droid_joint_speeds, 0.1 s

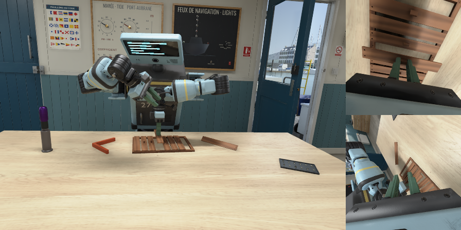R joints 129 19 -76 60 133 -90 -2, 575 -19 1033, -33 68 -66, 64 -36 -68, 24. L joints 133 14 -100 115 95 -80 14, 384 2 829, 0 0 -100, 100 6 0, 17. Torso joints 309. Base. Camera 1498 -50 1194, -97 11 -23, 10 99 4

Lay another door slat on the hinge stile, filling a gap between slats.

[0.00, 0.00, 0.00, 0.00, 0.00, 0.00, 0.00, 0.78, -0.05, -0.01, -0.05, 0.00, -0.07, 0.03, 0.01, 1.00, 0.000, 0.000, 0.000, 0.00]
